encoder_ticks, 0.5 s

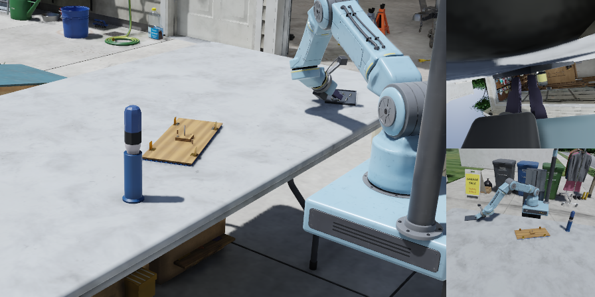R joints 34 64 -8 76 -87 52 -66, 503 -534 24, -22 -79 -58, 96 -27 0, 11. Torso joints 461. Base. Camera -467 1405 680, 55 -75 -37, -80 -60 4
2432,2776,1955,2917,1054,2645,1295,11,461,0,0,2048

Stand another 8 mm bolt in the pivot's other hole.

2431,2783,1952,2920,1049,2639,1310,11,461,0,0,2048
